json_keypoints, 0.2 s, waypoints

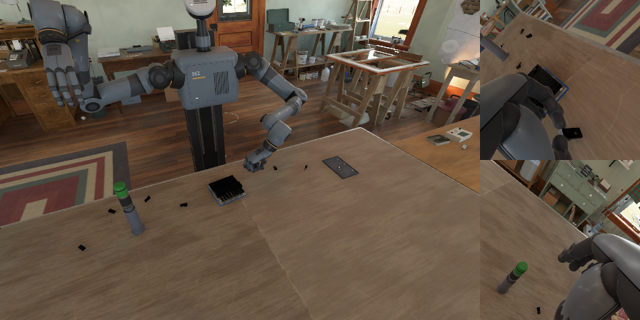R 375 -475 467, 0 0 -100, 100 0 0, 96, tips 17 -13 122, 29 106 123, 6 107 125, -18 107 121. L 447 76 39, 2 -1 -100, 13 99 -1, 1, tips 17 -32 108, 25 -55 108, 6 -45 63, -14 -43 56. Base. Camera 1181 -288 722, -74 30 -60, 38 92 -2
{"right": {"points": [375.8, -475.2, 587.2, 317.3, -475.2, 467.5, 433.3, -475.7, 467.0], "thumb": [16.8, -12.7, 122.0], "index": [29.1, 106.0, 123.5], "middle": [5.6, 106.9, 124.6], "ring": [-18.0, 106.8, 121.1]}, "left": {"points": [444.5, 77.2, 159.4, 447.8, 86.4, 39.3, 445.2, 65.5, 39.5], "thumb": [17.2, -32.4, 108.1], "index": [24.7, -54.9, 108.2], "middle": [5.6, -44.9, 63.5], "ring": [-13.5, -42.5, 56.3]}, "base": [0.0, 0.0, 0.000]}

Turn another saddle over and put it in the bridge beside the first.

{"right": {"points": [375.4, -475.4, 587.3, 317.5, -476.0, 467.2, 433.5, -475.5, 467.4], "thumb": [16.8, -12.6, 122.0], "index": [29.1, 105.9, 123.5]}, "left": {"points": [412.8, 85.6, 157.1, 449.3, 82.5, 42.4, 446.0, 62.8, 43.6], "thumb": [18.2, -36.9, 106.4], "index": [24.7, -50.8, 105.9], "middle": [5.6, -45.0, 63.4], "ring": [-13.4, -42.6, 56.2]}, "base": [0.1, 0.0, 0.000]}
